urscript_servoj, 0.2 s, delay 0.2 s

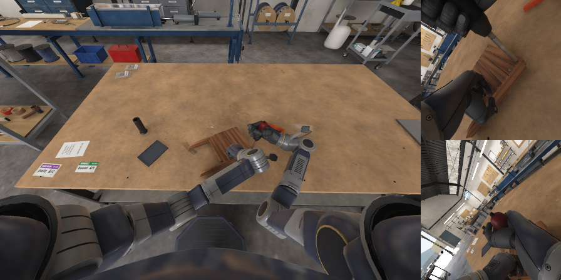R joints 7 19 27 76 84 -100 1, 470 -154 231, -23 97 0, 97 23 5, 0, tips 35 65 102, 20 39 66, 5 38 67, -9 33 63, -22 32 60. L joints -50 33 -11 66 -32 -91 62, 432 -122 60, -2 17 -98, -99 -14 0, 1, tips 18 -35 107, 19 -59 108, 6 -44 74, -10 -40 66, -22 -39 60. Torso joints 607. Base. Head 0 55. Camera 106 -2 698, 57 0 -82, 0 -100 0
servoj([0.1256, 0.3245, 0.4785, 1.3265, 1.4611, -1.7419, 0.0142]) # right
rq_move(255) # right
set_thumb([0.035, 0.065, 0.102]) # right
set_index([0.020, 0.039, 0.066]) # right
set_middle([0.005, 0.038, 0.067]) # right
set_ring([-0.009, 0.033, 0.063]) # right
set_little([-0.022, 0.032, 0.060]) # right
servoj([-0.8753, 0.5768, -0.1987, 1.1453, -0.5501, -1.5913, 1.0904]) # left
rq_move(252) # left
set_thumb([0.018, -0.035, 0.107]) # left
set_index([0.019, -0.059, 0.108]) # left
set_middle([0.006, -0.044, 0.074]) # left
set_ring([-0.010, -0.040, 0.066]) # left
set_little([-0.022, -0.039, 0.060]) # left
set_torso([0.607])
set_base([0.000, 0.000, 0.0000])
set_head([-0.0014, 0.9582])

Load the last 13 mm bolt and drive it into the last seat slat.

servoj([0.1280, 0.3242, 0.4770, 1.3147, 1.4544, -1.7414, -0.0004]) # right
set_thumb([0.034, 0.067, 0.101]) # right
set_index([0.021, 0.046, 0.057]) # right
set_middle([0.005, 0.045, 0.058]) # right
set_ring([-0.010, 0.042, 0.055]) # right
set_little([-0.022, 0.042, 0.048]) # right
servoj([-0.8751, 0.5789, -0.1983, 1.1415, -0.5495, -1.5902, 1.0904]) # left
rq_move(251) # left
set_thumb([0.018, -0.035, 0.106]) # left
set_index([0.018, -0.058, 0.108]) # left
set_base([0.000, 0.000, 0.0001])
